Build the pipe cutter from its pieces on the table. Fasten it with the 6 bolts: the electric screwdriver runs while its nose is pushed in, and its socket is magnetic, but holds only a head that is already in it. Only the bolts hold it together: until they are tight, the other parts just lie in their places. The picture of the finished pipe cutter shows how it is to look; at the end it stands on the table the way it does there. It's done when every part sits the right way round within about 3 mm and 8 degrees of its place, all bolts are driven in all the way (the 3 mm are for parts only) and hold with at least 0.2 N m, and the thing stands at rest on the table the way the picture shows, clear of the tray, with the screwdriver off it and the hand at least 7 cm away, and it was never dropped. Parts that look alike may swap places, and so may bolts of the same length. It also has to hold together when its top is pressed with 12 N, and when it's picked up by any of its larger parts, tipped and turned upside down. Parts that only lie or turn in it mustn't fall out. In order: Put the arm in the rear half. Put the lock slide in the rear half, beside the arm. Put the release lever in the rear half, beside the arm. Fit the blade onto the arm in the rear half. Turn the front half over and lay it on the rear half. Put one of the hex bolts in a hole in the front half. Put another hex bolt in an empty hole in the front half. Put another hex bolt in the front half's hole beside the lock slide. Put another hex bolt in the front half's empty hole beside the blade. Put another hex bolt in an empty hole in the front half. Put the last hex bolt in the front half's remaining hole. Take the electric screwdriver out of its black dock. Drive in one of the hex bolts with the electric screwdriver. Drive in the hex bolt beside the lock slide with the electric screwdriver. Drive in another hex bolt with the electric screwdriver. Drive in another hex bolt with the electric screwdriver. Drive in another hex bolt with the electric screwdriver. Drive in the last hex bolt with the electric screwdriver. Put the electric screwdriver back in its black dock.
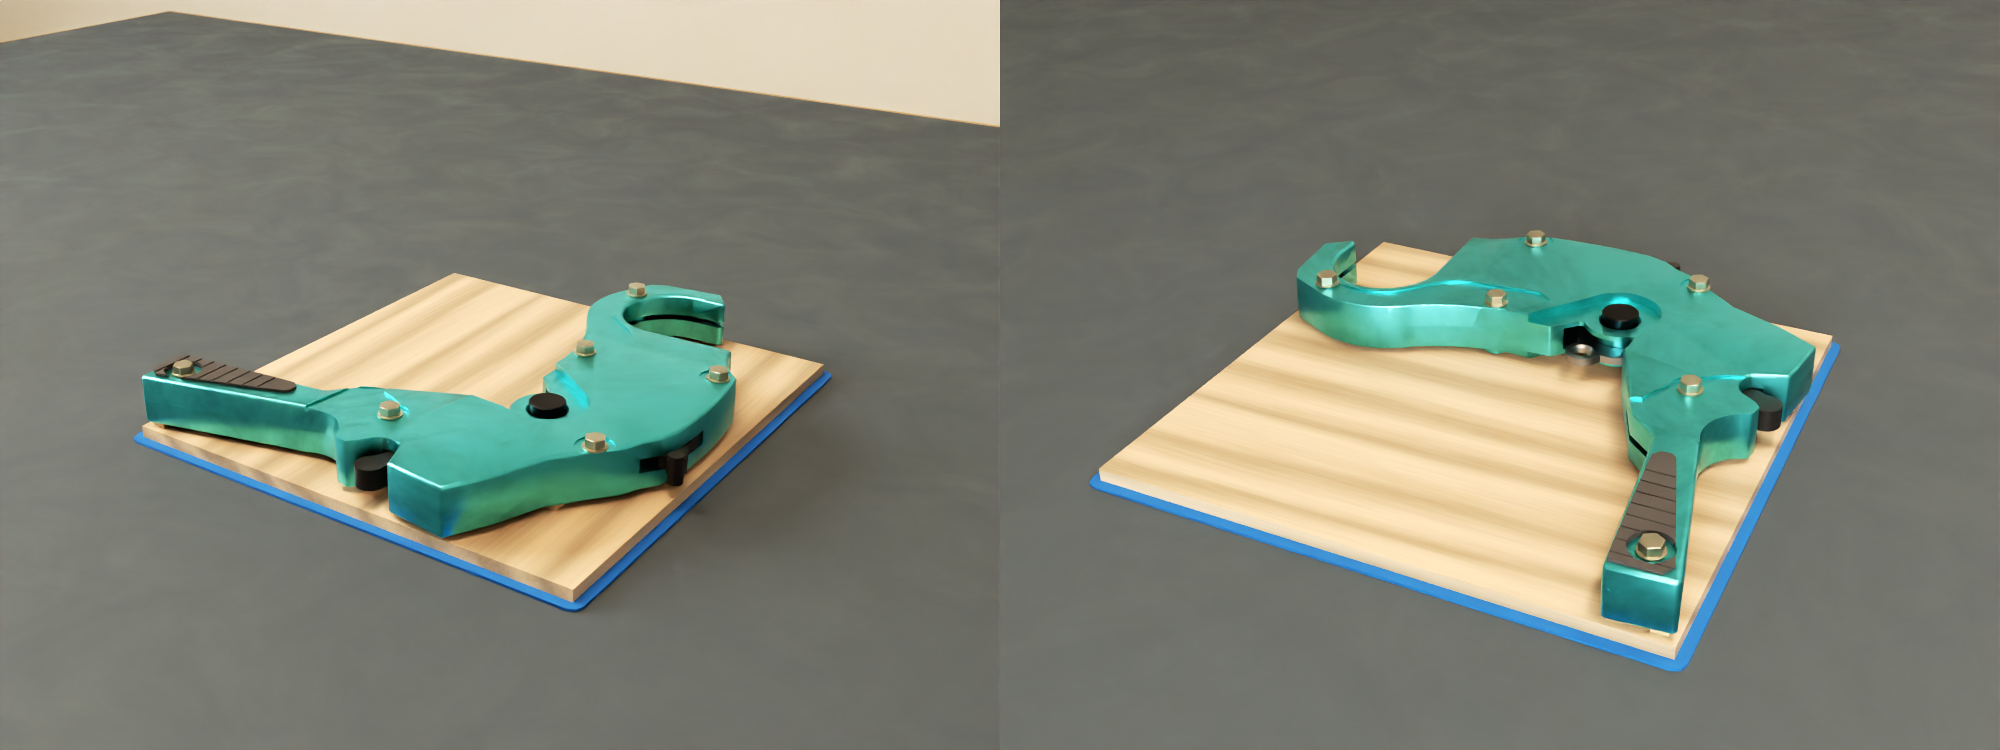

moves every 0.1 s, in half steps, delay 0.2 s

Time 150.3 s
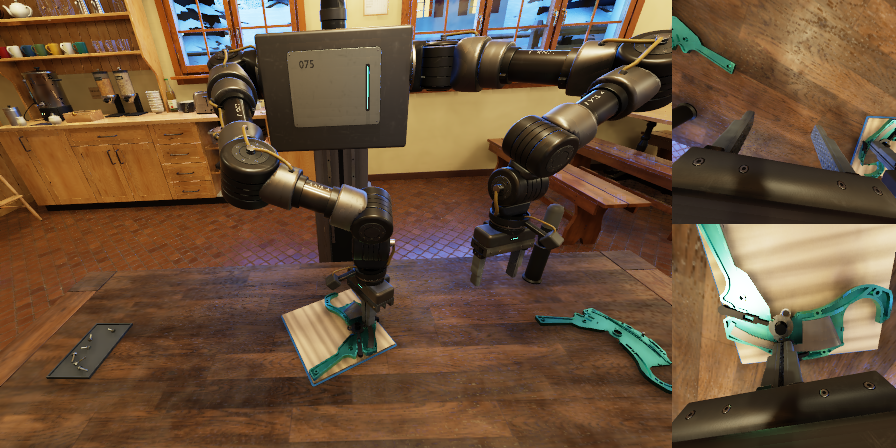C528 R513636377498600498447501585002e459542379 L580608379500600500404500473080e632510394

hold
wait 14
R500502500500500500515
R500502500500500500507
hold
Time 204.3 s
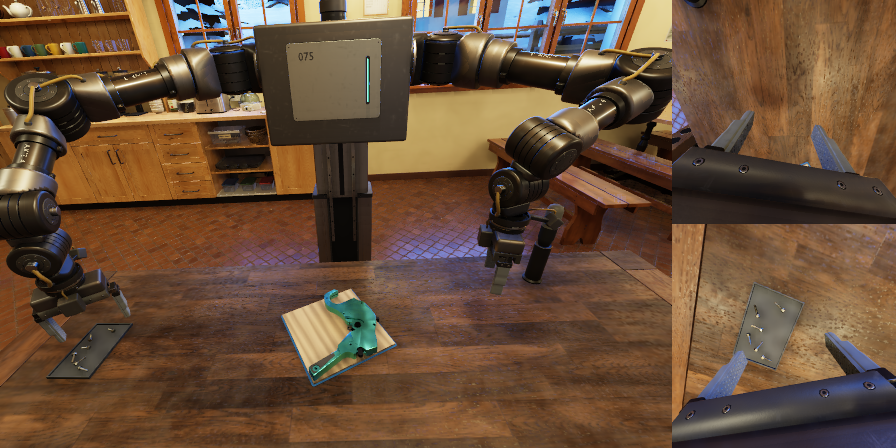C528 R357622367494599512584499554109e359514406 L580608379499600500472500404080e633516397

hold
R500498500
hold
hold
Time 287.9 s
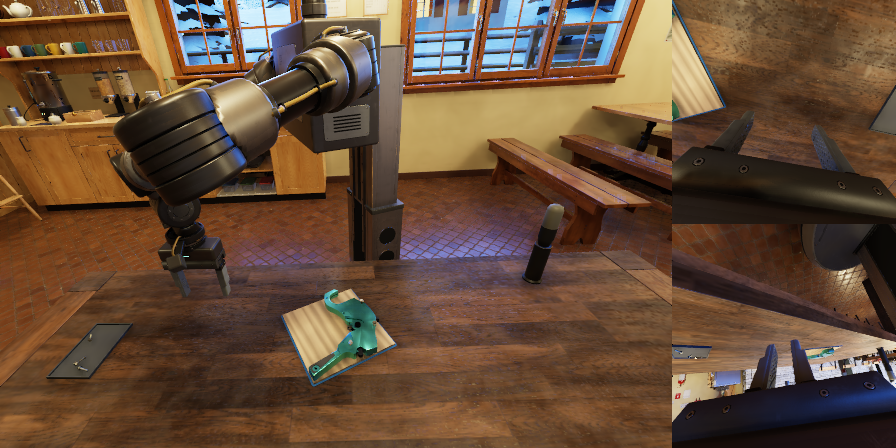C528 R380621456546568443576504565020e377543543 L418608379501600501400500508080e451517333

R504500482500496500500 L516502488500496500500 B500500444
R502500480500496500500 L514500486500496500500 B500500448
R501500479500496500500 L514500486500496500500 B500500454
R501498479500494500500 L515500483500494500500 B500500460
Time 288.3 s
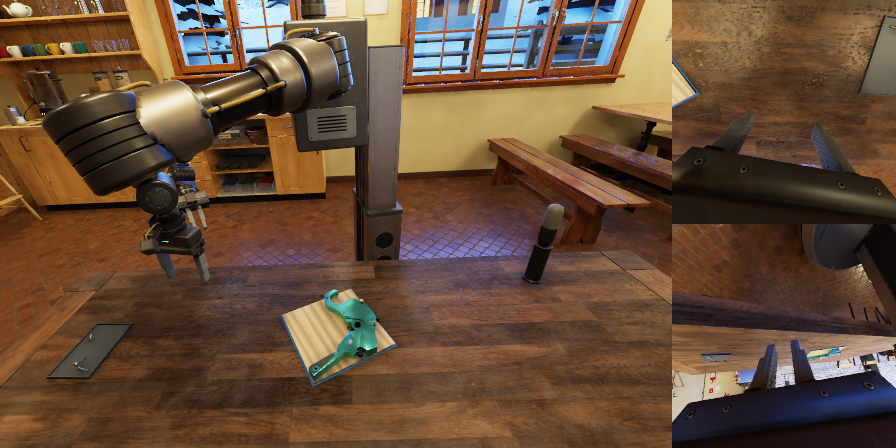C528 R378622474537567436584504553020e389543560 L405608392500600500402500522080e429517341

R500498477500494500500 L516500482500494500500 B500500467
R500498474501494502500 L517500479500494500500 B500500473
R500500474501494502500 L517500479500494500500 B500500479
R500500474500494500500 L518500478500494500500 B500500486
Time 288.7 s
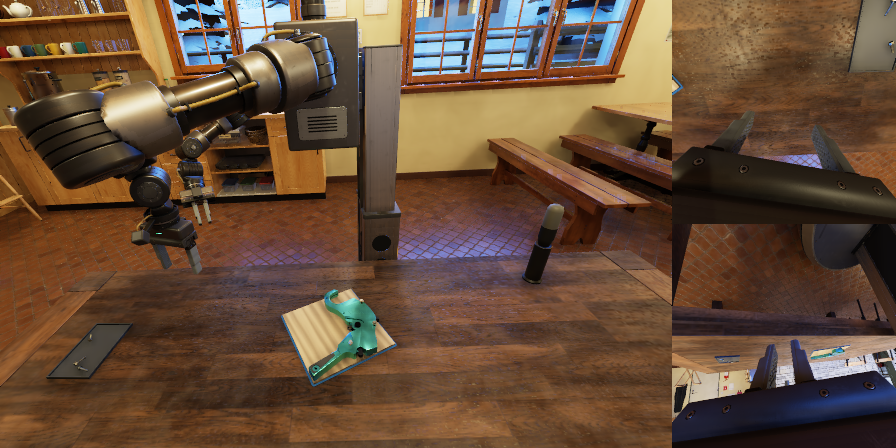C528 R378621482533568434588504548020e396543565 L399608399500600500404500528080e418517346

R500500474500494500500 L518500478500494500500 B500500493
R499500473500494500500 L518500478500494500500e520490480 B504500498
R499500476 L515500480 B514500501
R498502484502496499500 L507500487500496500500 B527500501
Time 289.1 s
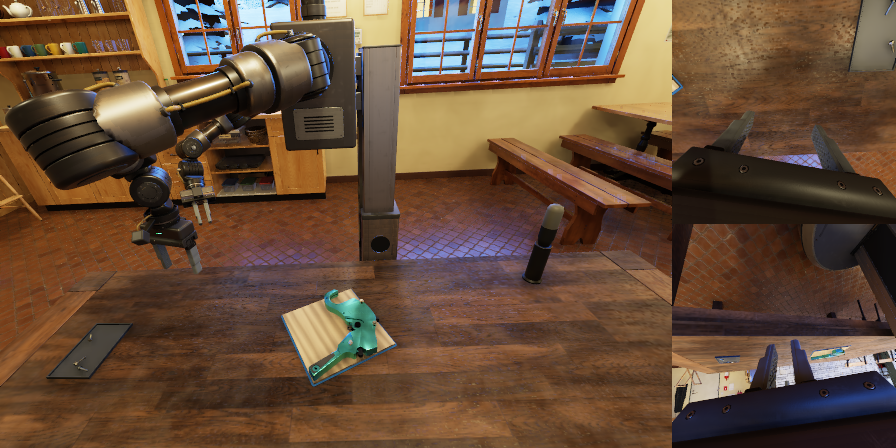C528 R377621480534568434587504549020e396542561 L400608397500600500404500527080e418516344

R494506492 L498504494 B539500501
L492504499 B549500501
R494502499 B557500501
L500500500 B561500501
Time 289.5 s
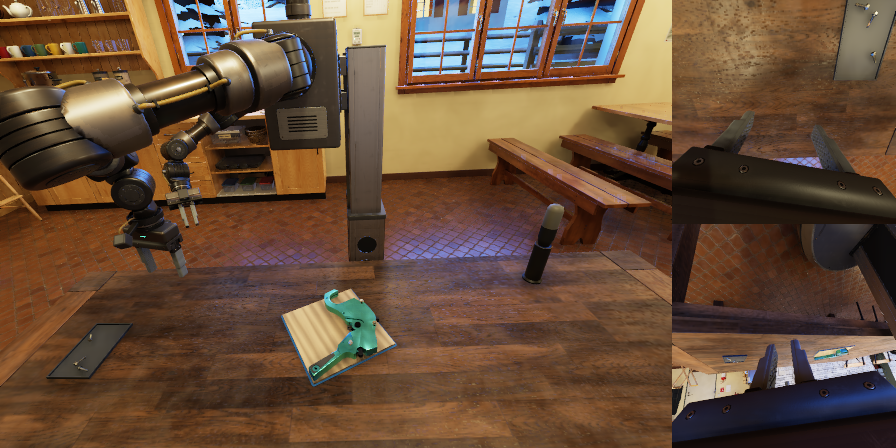C528 R361621477535568436586503551020e380541557 L386608395500600500403500525080e404516342

B560500501
B557500501
B551500501
B542500500
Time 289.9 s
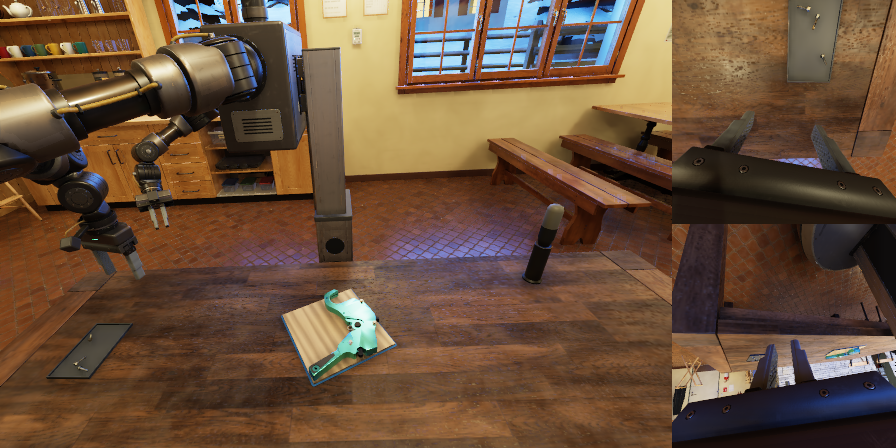C528 R335621477536568436586503551020e353541556 L359608394500600500403500525080e379516342

R504498502 B530500500
B517500500
L506496501 B506500501
R508496497 L509496498 B500500504
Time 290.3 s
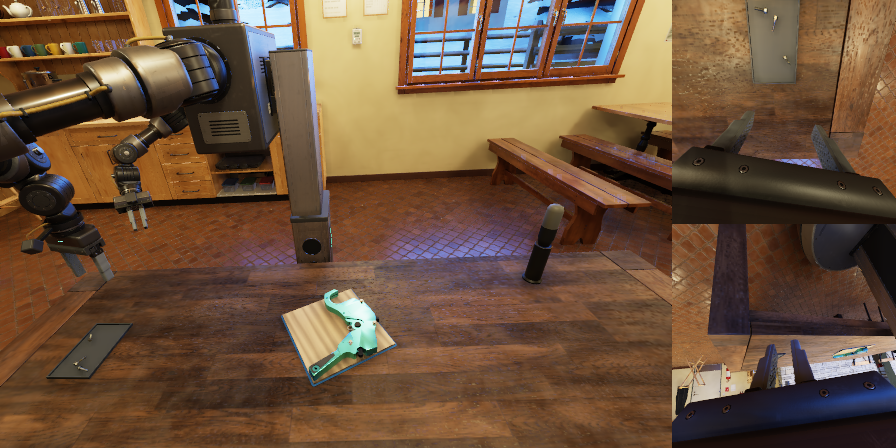C528 R320622477536568436586503551020e339541556 L345609394501600500403501525080e365516342

R504498492498498501500 L511496494501498502500 B499500510
R500500484498496501500 L510500487500496500500 B499500517
R497500477500496500500 L511502481502494499500 B500500522
R500500474502494499500 L515502480502494499500 B500500527
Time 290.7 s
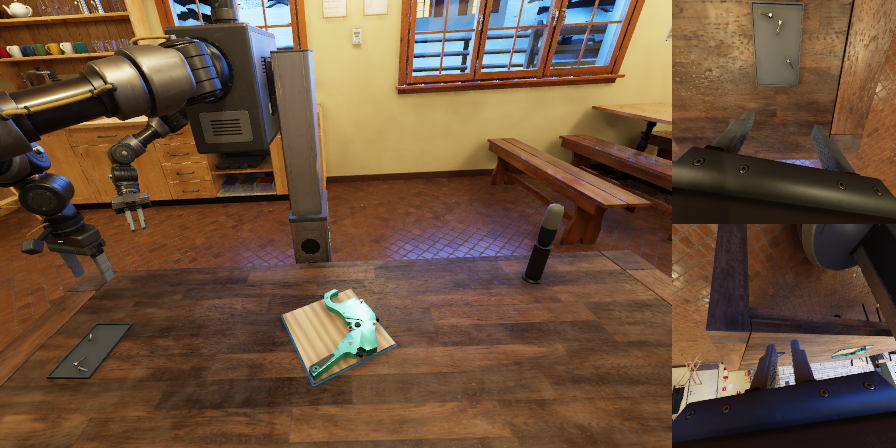C528 R321621472538567437584504555020e337541551 L350608390500600500402500520080e370516338

R503498478500494500500 L519500482500496500500 B500500533
R504498479501494502500 L522500485500496500500 B500500539
R507500479 L520498487500494500500 B500500544
R504500479500496500500 L517500486500494500500 B500500549
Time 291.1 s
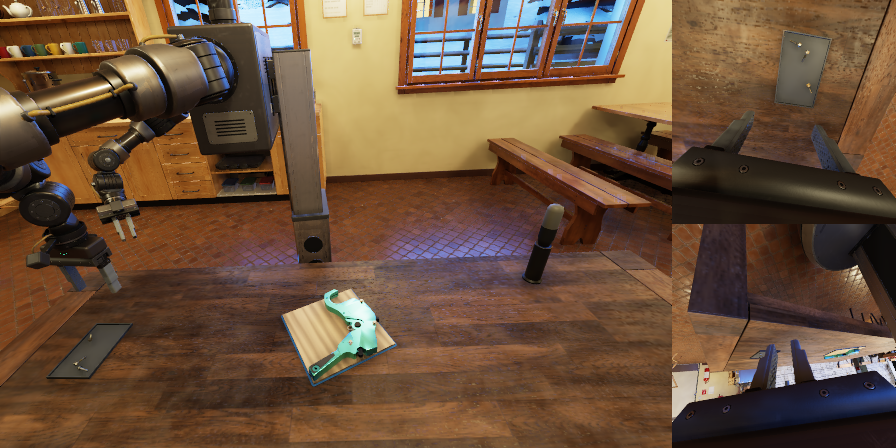C528 R323621455547568443575504566020e330540534 L362608378500600500400500507080e389515329

R505502481500494500500 L517500486500496500500 B500500553
R506500482 L516500488500496500500 B500500557
R508500484500496500500 L515500490500496500500 B500500561
R508498484500496500500 L518500494500496500500 B500500566
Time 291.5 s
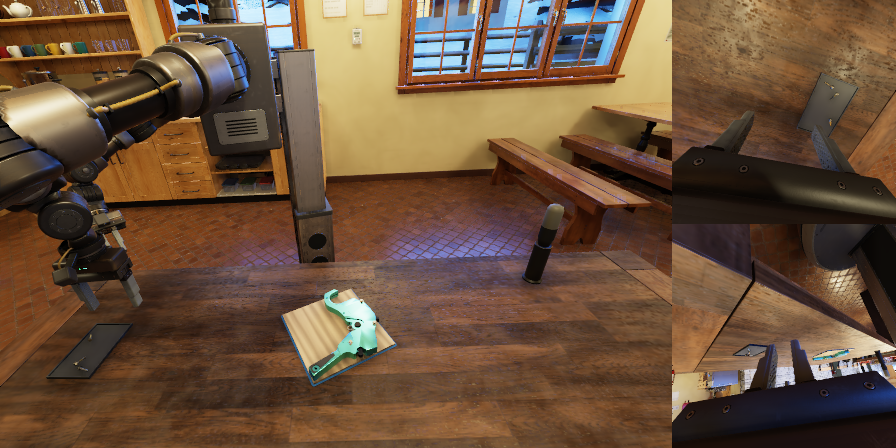C528 R330621432557568453561504579020e324540509 L383608365500600501401500487080e418515321

R508498484500496500500 L518500494500496500500 B500500569
R507500487500496500500 L515500493 B500500572
R507500489 L515498496500496500500 B500500575
R508498491500498500500 L514498499 B500500578
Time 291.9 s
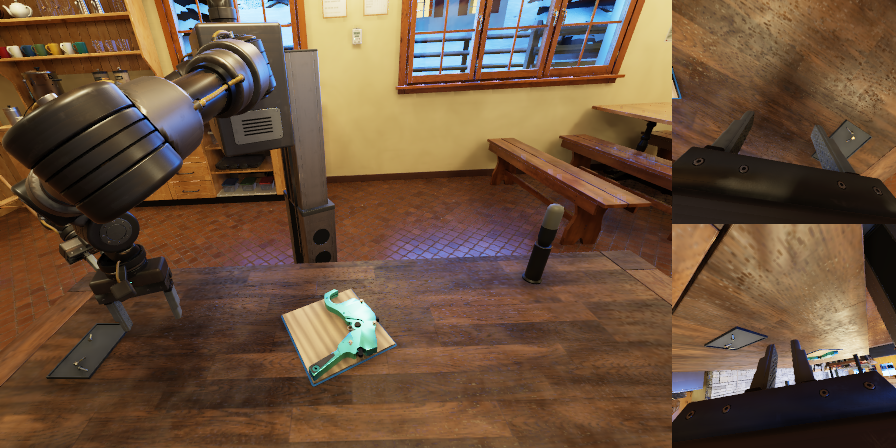C528 R344621407566567468540504591020e323539479 L412608354500600501407501464080e456515319

R507498492500498500500 L513498500498498501500 B500500579
R508500494 L510500500 B500500581
R506500495498498501500 L507500499500498500500 B500500584
R508500497e501496494 L507500499 B500500584
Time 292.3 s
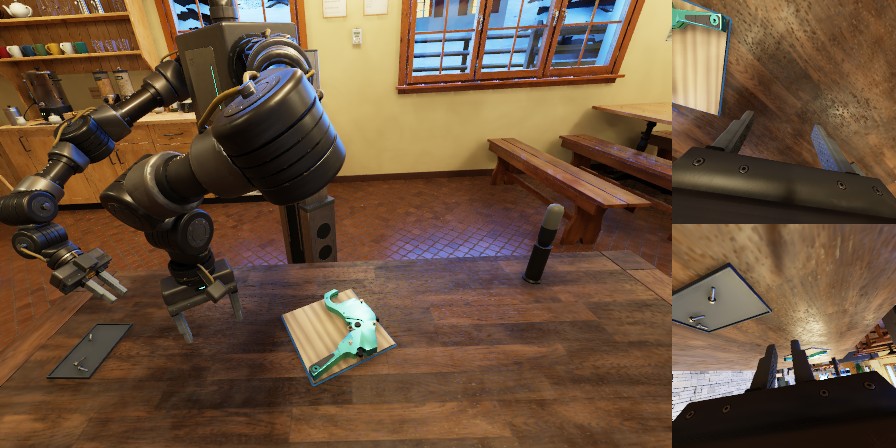C528 R366621384573567486516503599020e329539448 L446608350500600500419500441080e497515328

R505498496500498500500 L506500501500498500500 B500500584
L504500502 B500500585
R501500502 L502498503 B500500585
B500500583
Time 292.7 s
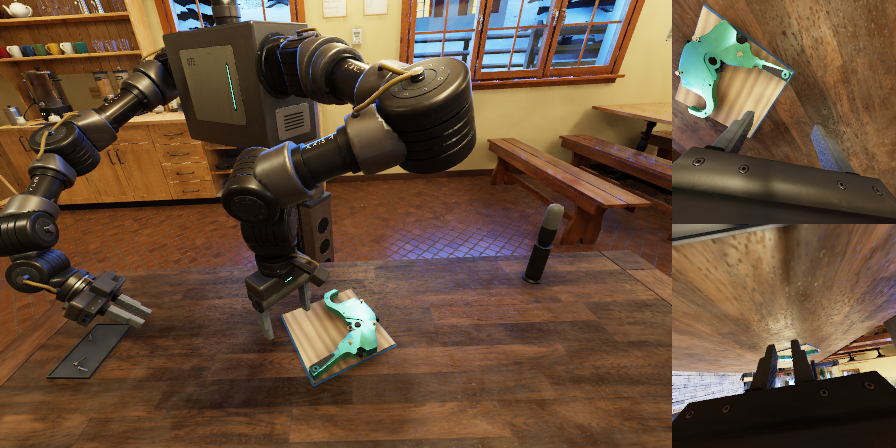C528 R395621367574567506488504599020e343538418 L480608356500600500438500421080e535514348

L498498501 B500500584
R497500502 L497500500 B500500582
R496500501 L496500498 B500500580
R493500501500502500500 L495500497500502500500 B500500578
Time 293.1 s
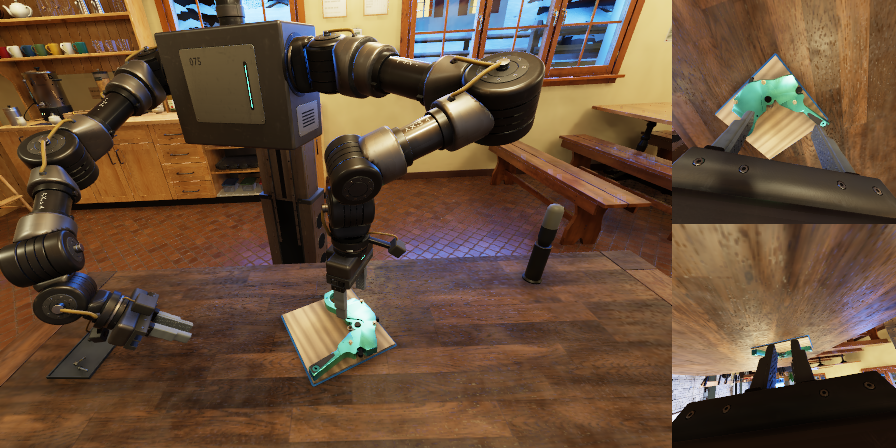C528 R424621359570567525464504593020e361538395 L510608369500600500460500408080e565514376

R491498502 L492498496 B500500575
R488500501500502500500 L491498495500502500500 B500500572
R490500500500502500500 L491500495500502500500 B500500570
R490500500500504500500 L492500493500502500500 B500500566
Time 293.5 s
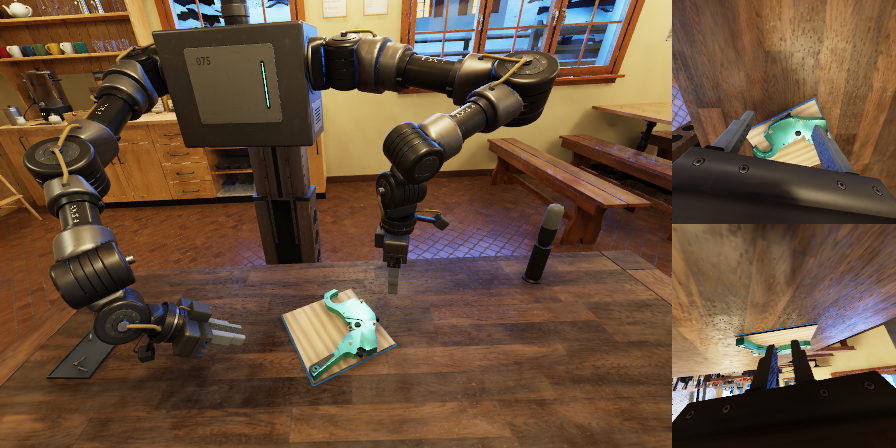C528 R451621357562568539444504583020e380539379 L532608387499600500481500402080e585515405

R489498499 L491500492500504500500 B500500562
R483498498500504500500 L489498489 B500500558
R482500496500504500500 L487498487500504500500 B500500553
R481500495500504500500 L488500484500504500500 B500500548
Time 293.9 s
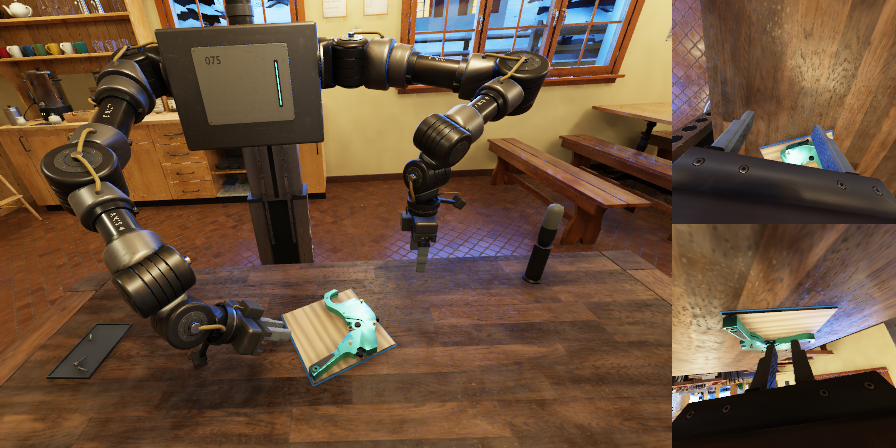C528 R472621361555568549431504572020e396539368 L547608404499600500498500400080e595515431

R482500496500504500500 L488500484500504500500 B500500543
R481500495500504500500 L488500484500504500500 B500500539
R482500494500504500500 L489498483500504500500 B500500533
R481498492499506498500 L488498481499506498500 B500500528
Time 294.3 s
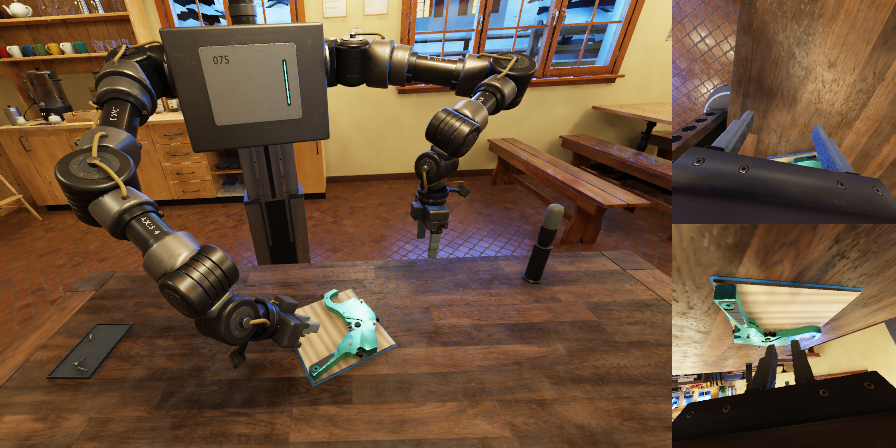C528 R484621365549568555423503564020e407540361 L554608415499600500509500400080e599516449

R479500493 L487500480499506498500 B500500522
R477500493500504500500 L488500479500504500500 B500500517
R478500492500506500500 L488498479500504500500 B500500511
R478500492500506500500 L488498479500506500500 B500500505
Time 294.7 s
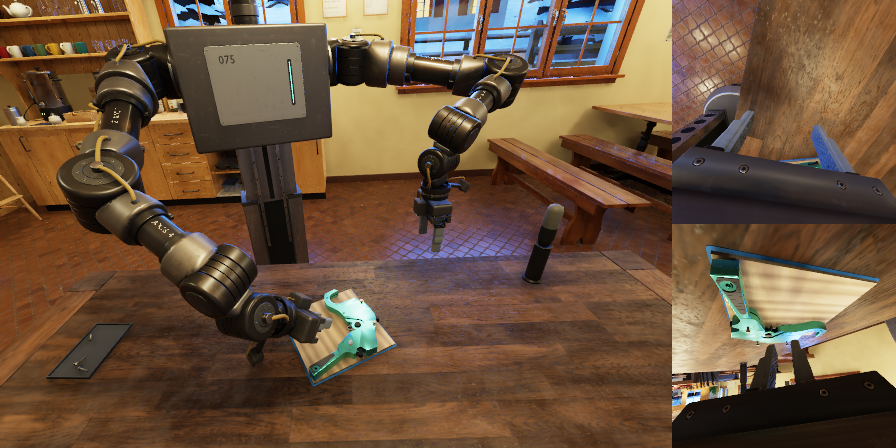C528 R488621366547568556421504561020e409540357 L556608419499600500512500401080e599516455

R479500493502506499500 L487500480500506500500
R482500494 L489500483502504499500
R488500497500502500500 L494500489
R493498498 L496500495500502500500
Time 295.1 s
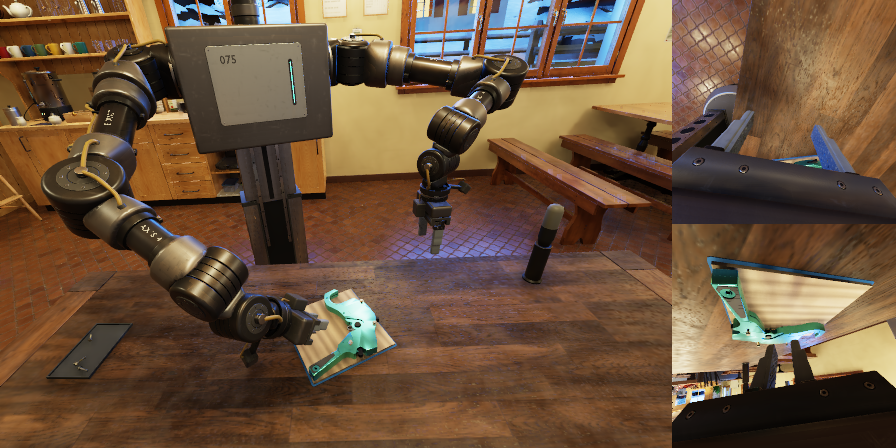C528 R485621365549567555423504564020e404541356 L554608416500600500509500400080e598517452

hold
R500500500
hold
hold
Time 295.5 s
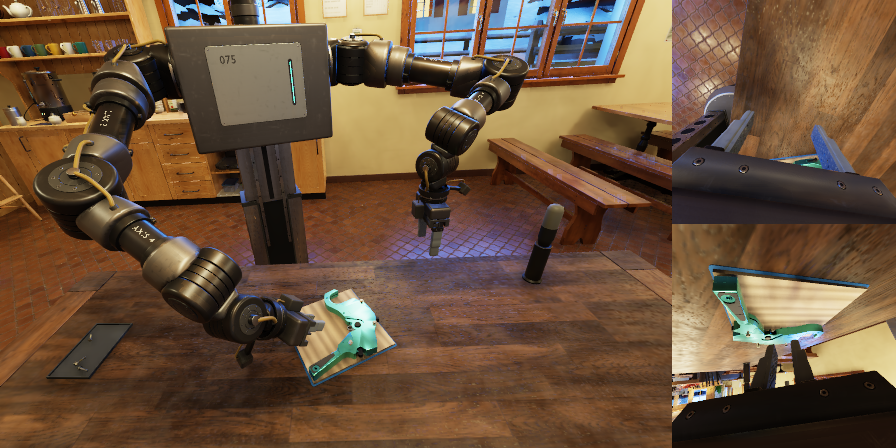C528 R484621365549568555423504564020e403541356 L554608415500600500508500400080e597517451

hold
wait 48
R484500502502504506500
R460500504508508517500
R430502505515514526500
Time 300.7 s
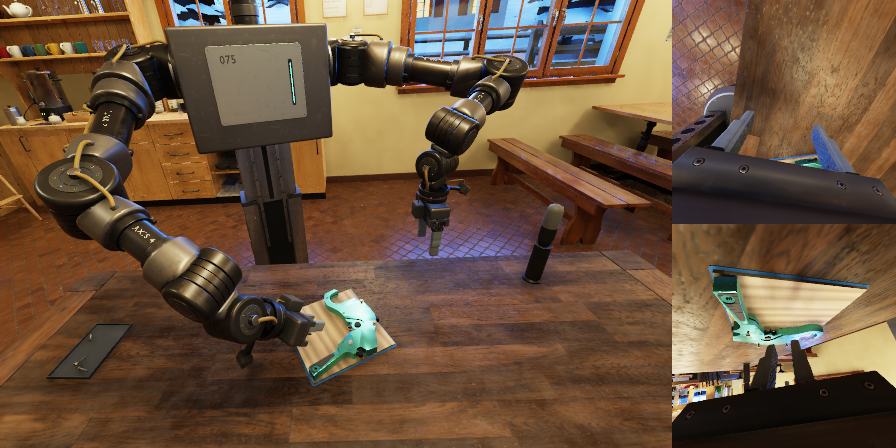C528 R484621365549568555423504564020e402541355 L554608415500600500508500400080e597517451

R407502507518518536500
R391502510519520541500
R386502511519522544500
R386502511517524545500
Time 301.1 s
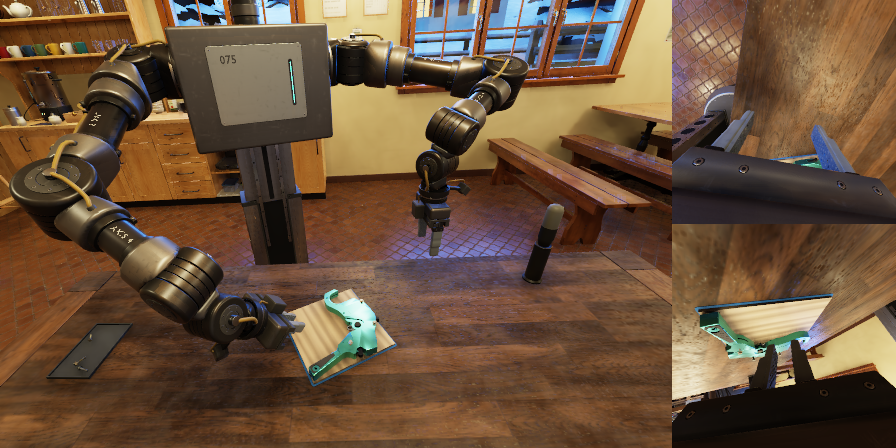C528 R468622366540572557433481572020e391540354 L554608415500600500508500400080e597517451

R390502513516524546500
R389504511514524547500
R388506510513524546500e455482497
R388504507510524545500e458470495
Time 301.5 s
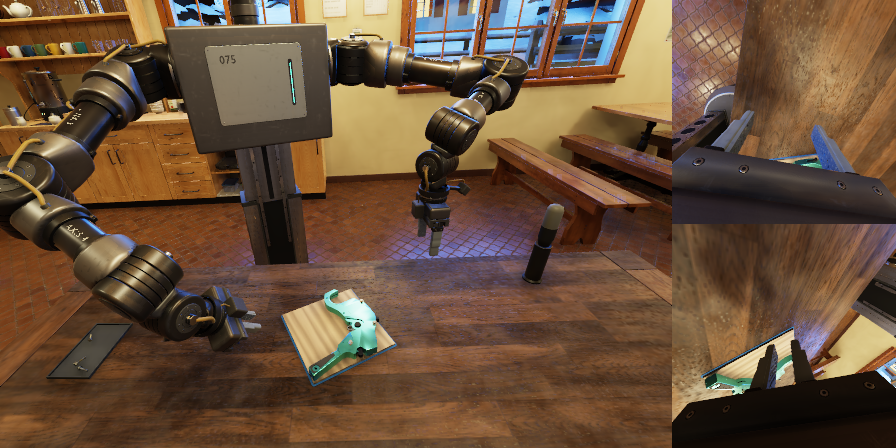C528 R444622367526576559458454578020e378538353 L554608415500600500508500400080e597517451

R390502505509526547500e459464494
R391502507506526546500e462466494
R391500507506526546500e466466496
R392500509503526546500
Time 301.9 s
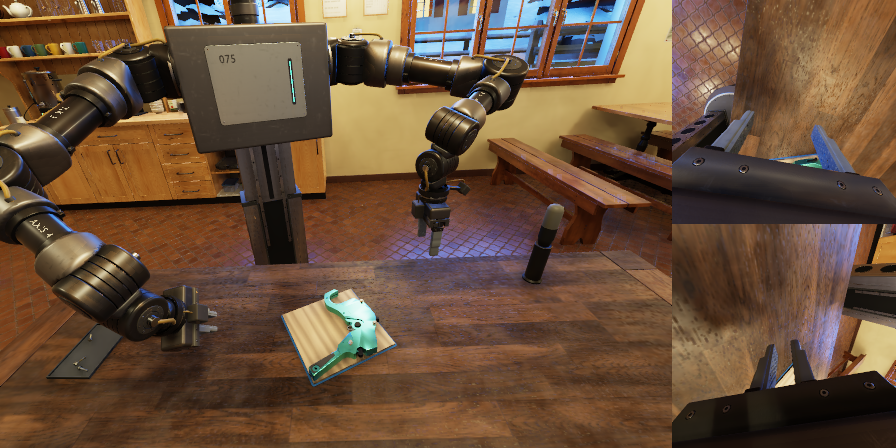C528 R420623368511579561492440579020e368531352 L554608415500600500508500400080e597517451

R391502510502526547500e469472499
R393502513499524547500
R396500511496524547500
R395500512496526547500e469484506
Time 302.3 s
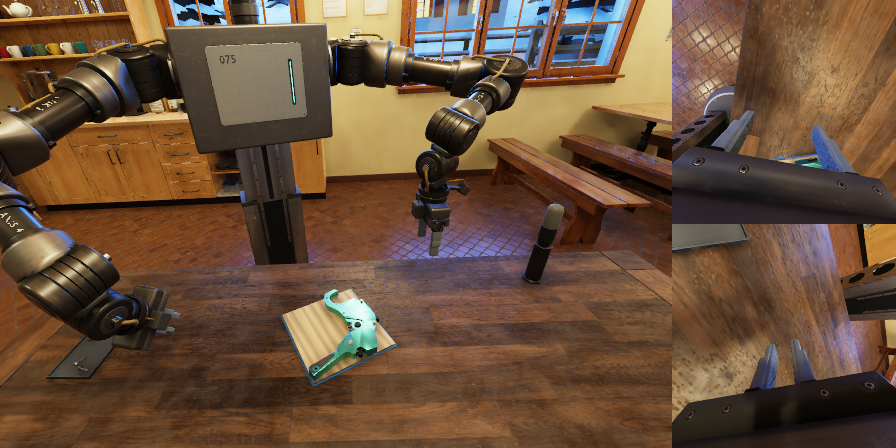C528 R397624370496579561528442577020e361526352 L554608415500600500508500400080e597517451

R391500510493526546500e474478505
R391498507492526545500
R388500507490526546500
R389502508487524546500
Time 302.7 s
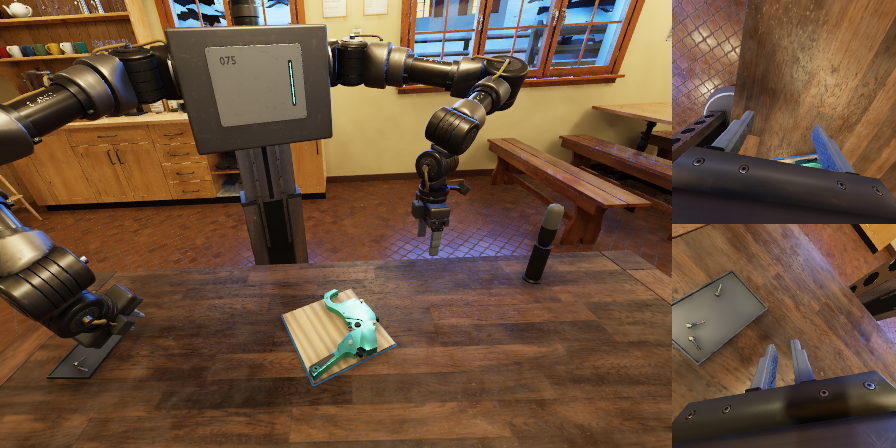C528 R374623372481578559559461571020e354522354 L554608415500600500508500400080e597516451

R391500507486524544503
R410514505488520537500
R436536502491514527506e504524505
R466548502494506515500
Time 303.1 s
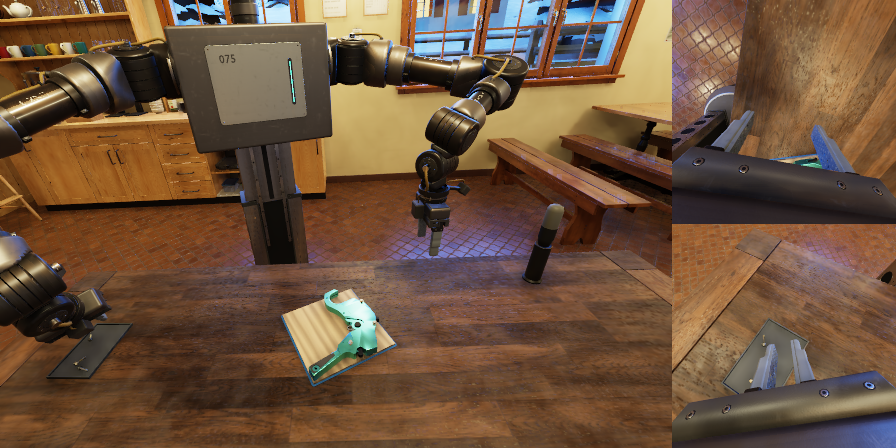C528 R350624373467575557580490560023e347524358 L554608415500600500508500400080e597517451

R489550499
R499536498498500501500
hold
hold
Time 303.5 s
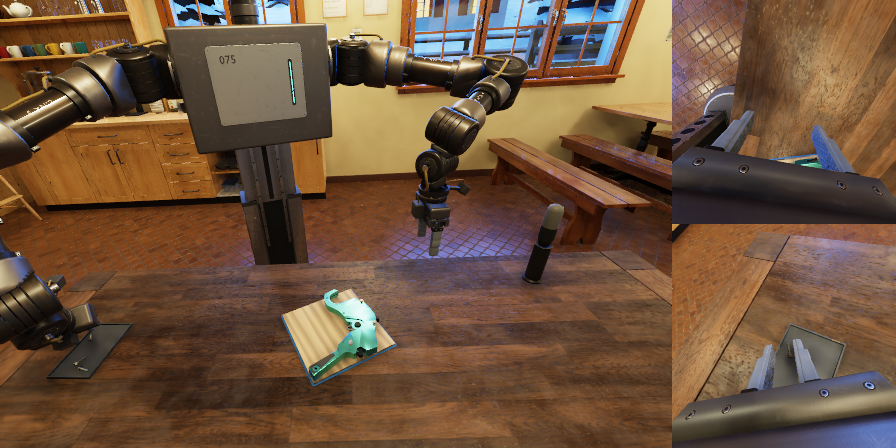C528 R344634373462574556583500556026e351531358 L554608415500600500508500400080e597517451

hold
hold
hold
hold
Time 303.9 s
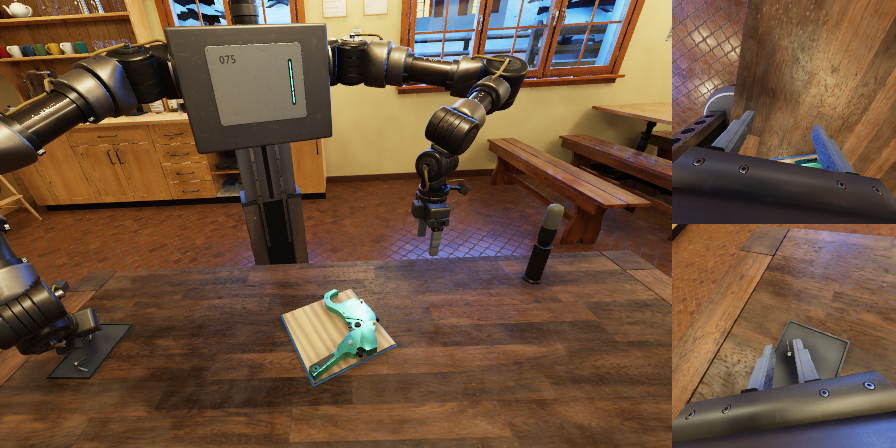C528 R344634373462574556583500556026e350531358 L554608415500600500508500400080e597517451

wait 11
R501500502500500500491
R504504502500498500500
R505506503500494500490
R505508503
R504510502
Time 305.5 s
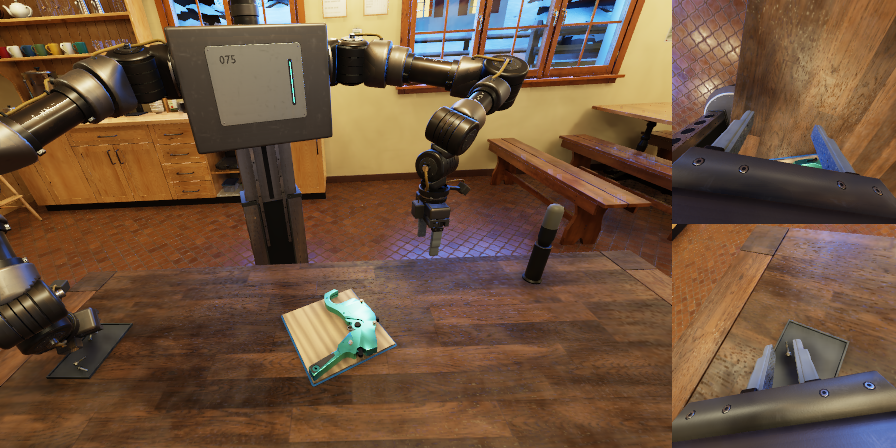C528 R344635373462574556583500556025e351531358 L554608415500600500508500400080e597517451

R503512500
R500512500500498500500
hold
R500502500
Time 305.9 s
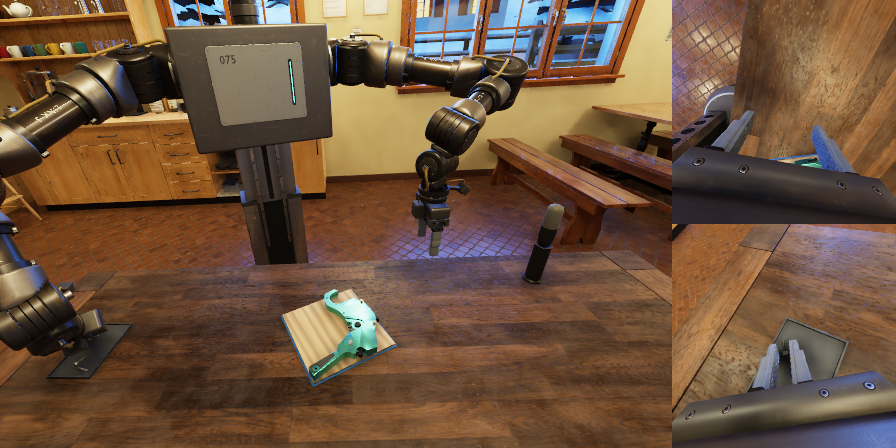C528 R345637373461574555581500558016e353533358 L554608415500600500508500400080e597517451

R500500500500500500484
hold
hold
hold
hold
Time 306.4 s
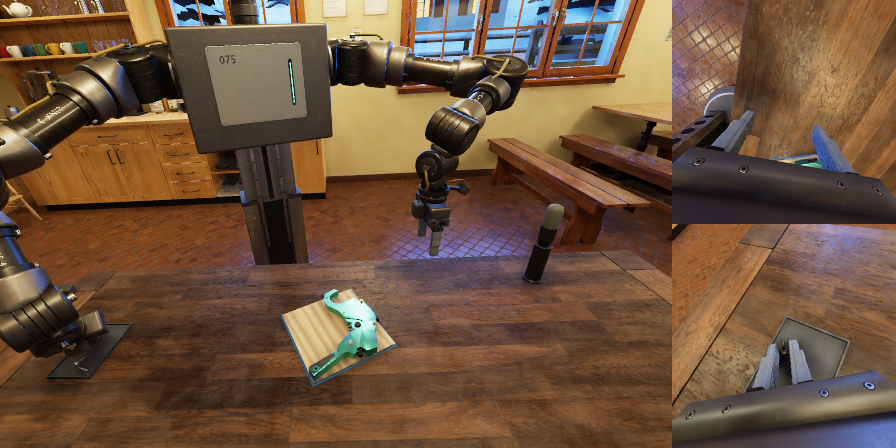C528 R345638373460574554581500559009e353534358 L554608415500600500508500400080e597517451

hold
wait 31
R500486500
R500460500
R513444500499500498500
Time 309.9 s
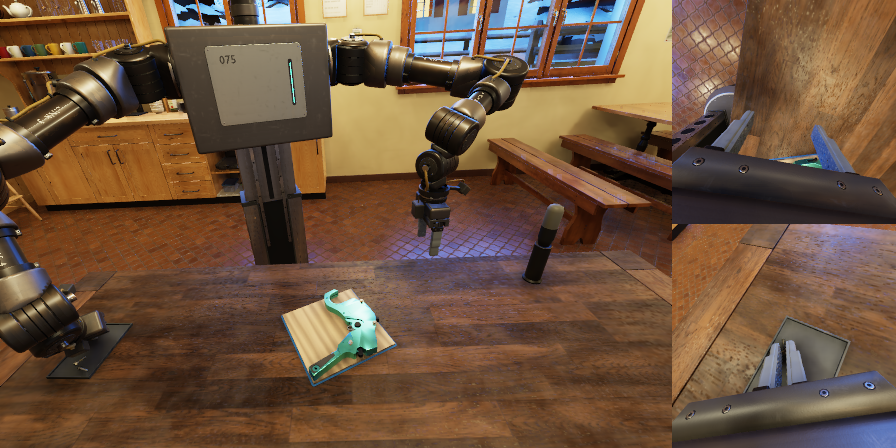C528 R345637373460574554581500559008e352533358 L554608415500600500508500400080e597517451

R531440504496500495500
R559454504494498489500e489460493
R588478505492494483500
R605496504491492482500
